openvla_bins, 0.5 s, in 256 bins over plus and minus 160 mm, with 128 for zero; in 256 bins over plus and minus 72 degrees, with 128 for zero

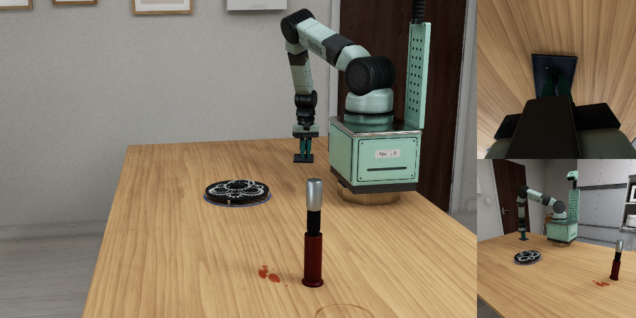R 266 -18 2262, 2 97 26, 99 -5 11, 11. Camera 594, -2 -97 -26

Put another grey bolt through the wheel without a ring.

128 129 129 128 128 128 30
